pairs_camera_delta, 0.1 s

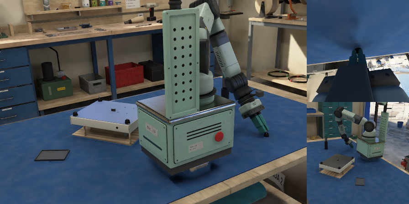R 449 112 1353, 45 87 -20, 76 -26 59, 8. Camera 608, -5 -94 -34

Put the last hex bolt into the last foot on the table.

position x=+1 y=+0 z=+2 rotation rx=+0.1 ry=+0.0 rz=+0.0 grip=-8
